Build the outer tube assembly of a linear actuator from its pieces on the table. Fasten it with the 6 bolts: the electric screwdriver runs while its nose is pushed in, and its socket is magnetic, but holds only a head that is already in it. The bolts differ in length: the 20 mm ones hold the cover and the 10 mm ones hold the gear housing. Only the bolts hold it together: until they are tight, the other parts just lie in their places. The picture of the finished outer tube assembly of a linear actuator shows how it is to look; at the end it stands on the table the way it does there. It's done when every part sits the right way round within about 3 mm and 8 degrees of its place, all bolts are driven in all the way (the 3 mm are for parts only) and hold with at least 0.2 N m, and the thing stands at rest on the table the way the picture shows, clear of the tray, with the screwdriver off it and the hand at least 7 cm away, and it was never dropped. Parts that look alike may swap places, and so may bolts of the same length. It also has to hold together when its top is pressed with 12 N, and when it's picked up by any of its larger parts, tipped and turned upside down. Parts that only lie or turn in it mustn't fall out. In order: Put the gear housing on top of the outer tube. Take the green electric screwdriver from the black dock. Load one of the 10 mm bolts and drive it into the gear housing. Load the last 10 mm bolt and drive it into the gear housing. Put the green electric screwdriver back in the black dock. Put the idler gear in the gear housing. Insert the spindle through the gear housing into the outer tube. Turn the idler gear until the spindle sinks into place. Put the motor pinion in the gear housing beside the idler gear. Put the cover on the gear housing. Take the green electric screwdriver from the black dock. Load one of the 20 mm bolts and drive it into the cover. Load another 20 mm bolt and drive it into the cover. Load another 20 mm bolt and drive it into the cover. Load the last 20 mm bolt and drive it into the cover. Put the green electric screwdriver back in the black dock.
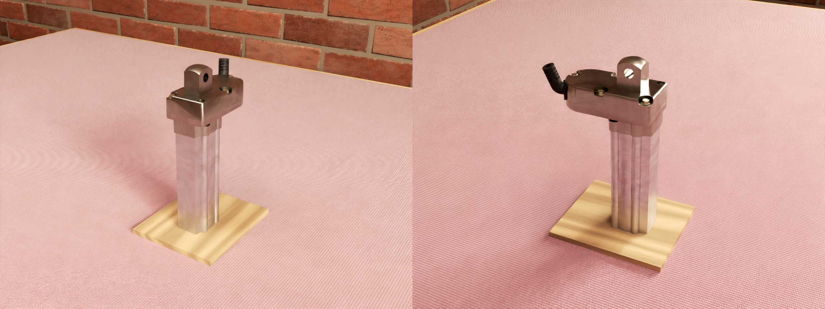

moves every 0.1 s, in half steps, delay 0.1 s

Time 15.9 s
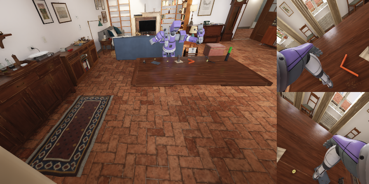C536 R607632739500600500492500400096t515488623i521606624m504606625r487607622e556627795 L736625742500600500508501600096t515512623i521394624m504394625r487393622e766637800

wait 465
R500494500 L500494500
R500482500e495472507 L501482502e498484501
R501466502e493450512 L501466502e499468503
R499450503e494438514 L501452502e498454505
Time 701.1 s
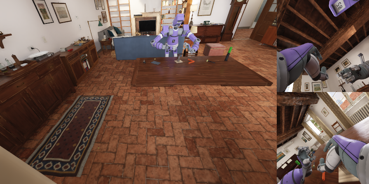C536 R654650757599513498500484401016t517525607i517569607m506542573r490540566e565648843 L677641748402500481500600499017t517476607i517431608m506456574r490460566e762644811

R457526530476526487500
R453524532474526488500
R442526531476522492500
R426528532479514497500e563550569
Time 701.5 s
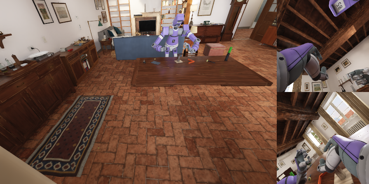C536 R644654762598503478481467408017t517525606i517569607m506543574r490540566e576667863 L677641748402500481500600499017t517476607i517431608m506456574r490460566e762644811

R416528533483502506500
R410522531491486518500
R411514524498476523500
R416512519502474526500
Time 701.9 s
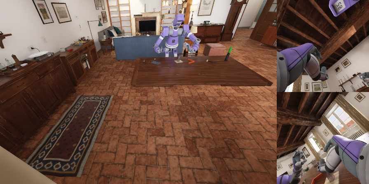C536 R627660769597506476481456412017t517525606i517569607m506544574r490540566e580671874 L677641748402500481500600499017t517476607i517431608m506456574r490460566e762644811

R424510522504474527500
R430506526503476528500
R433502531502478530500
R440498536501482533500
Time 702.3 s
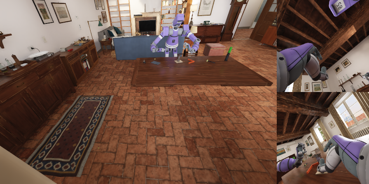C536 R611663774597525494506456411017t517525606i517569607m506544574r490540566e568660871 L677641748402500481500600499017t517476607i517431608m506456574r490460566e762644811

R450492543500486536500e452436519
R460490549498490537500
R461486553498492537500
R466486553497492535500
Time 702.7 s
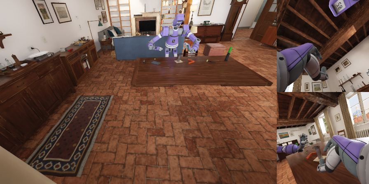C536 R600663782589546503524459412017t517525606i517569607m506544574r490540566e558647874 L677641748402500481500600499017t517476607i517431608m506456574r490460566e762644811

R468484554495492536500
R471486554496494538500
R469486555496494538500
R468486554495494536500
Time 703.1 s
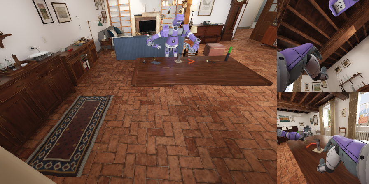C536 R591660795571571505540466415017t517525606i517569607m506544574r490540566e553635884 L677641748402500481500600499017t517476607i517431608m506456574r490460566e762644811

R470486553497492535500
R470486553497492535500
R469486551495494536500
R468486554496494538500
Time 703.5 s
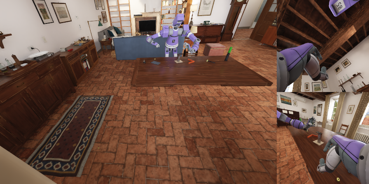C536 R583658806549587505552475418017t517525606i517569607m506544574r490540566e554633894 L677641748402500481500600499017t517476607i517431608m506456574r490460566e762644811

R469486555498494537500
R472486556498494537500
R472488556497494535500e519502538
R473490549496494533500
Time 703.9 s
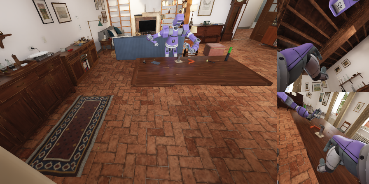C536 R576655818523597503560488421017t517525606i517569607m506544574r490540566e557635902 L677641748402500481500600499017t517476607i517431608m506456574r490460566e762644811

R477492543497494530500
R481494534498496523500
R488496521500498513500
R495498509
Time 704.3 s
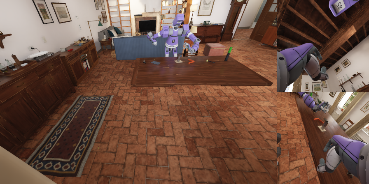C536 R570654827502600500564499424017t517525606i517569607m506544574r490540566e561636908 L677641748402500481500600499017t517476607i517431608m506456574r490460566e762644811

hold
R500500500500500500500
hold
hold
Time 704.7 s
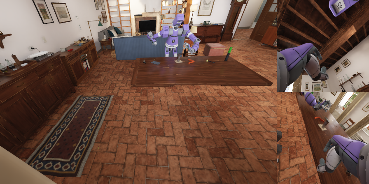C536 R569653828500600501565501424017t517525606i517569607m506544574r490540566e562636909 L677641748402500481500600499017t517476607i517431608m506456574r490460566e762644811

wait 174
L501500502
L512504512504500498500
L529508523508498494500
L550516538514496488500
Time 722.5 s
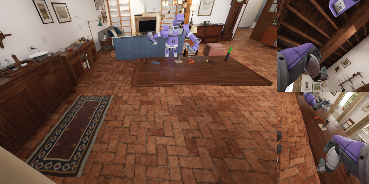C536 R569653828500600501565501424017t517525606i517569607m506544574r490540566e562636909 L679642749402501481501600501017t517476607i517431608m506456574r490460566e763643812

L565520550519496484500
R500500500 L576524559522496480500
L581524560523494480500
L585526563525494479500
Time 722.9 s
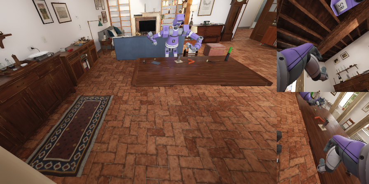C536 R569653828500600501565501424017t517525606i517569607m506544574r490540566e562636909 L693647760404516478513598515017t517476607i517431608m506456574r490460566e779637825

L580528563523496480500
L580528563523496480500
L579526561523494480500
L579524561523494480500
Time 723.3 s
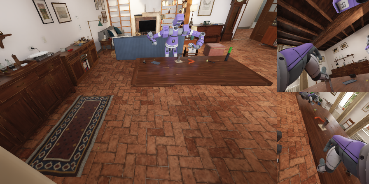C536 R569653828500600500565501424017t517525606i517569607m506544574r490540566e562636909 L710653774409534478526591533017t517476607i517431608m506456574r490460566e792624841

L582526562525496479500
L578526559524496481500
L578528559523494480500
L578526559523494480500
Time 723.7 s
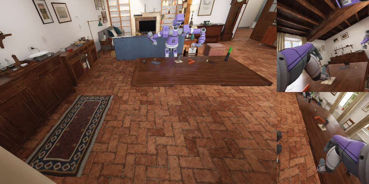C536 R569653828500600500565501424017t517525606i517569607m506544574r490540566e562636909 L728660787416551482537578550017t517476607i517431608m506456574r490460566e798609855

L579526561523496480500e502444548
L578526559523496480500
L578528559523496480500
L579530561525494479500
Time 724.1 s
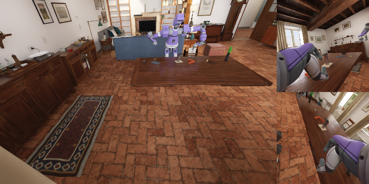C536 R569653828500600501565501424017t517525606i517569607m506544574r490540566e562635909 L745666801426566488545562564017t517476607i517431608m506456574r490460566e798596865

L578528559525494479500
L577526556523494480500
L580526559525494479500
L580528559525496479500
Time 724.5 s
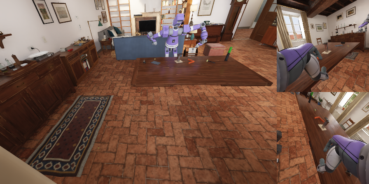C536 R569653828500600501565501424017t517525606i517569607m506544574r490540566e562636909 L762672814437578498549542576017t517476607i517431608m506456574r490460566e796587870

L578528558525496479500
L578528558523494480500
L578528559523494480500
L579528561525494479500
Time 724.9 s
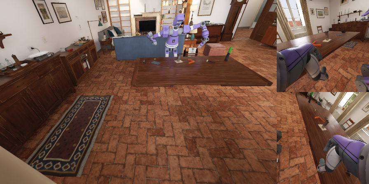C536 R569653828500600501565501424017t517525606i517569607m506544574r490540566e562636909 L779679827449585510550520584017t517476607i517431608m506456574r490460566e795582870

L578526558525494479500
L578528559525494479500
L578528559523494480500
L578530559523494480500e504516494
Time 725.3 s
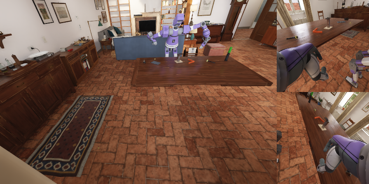C536 R569653828500600501565501424017t517525606i517569607m506544574r490540566e562636909 L797685841461589524547497588017t517476607i517431608m506456574r490460566e795581868

L576532559525496479500
L574530555523496480500
L570526552522494480500
L557520543518496482500
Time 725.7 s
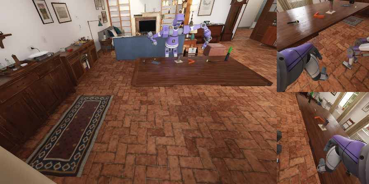C536 R569653828500600500565501424017t517525606i517569607m506544574r490540566e562636909 L813691854472588538542475587017t517476607i517431608m506456574r490460566e796586866

L540516532513498487500
L522508518
hold
hold
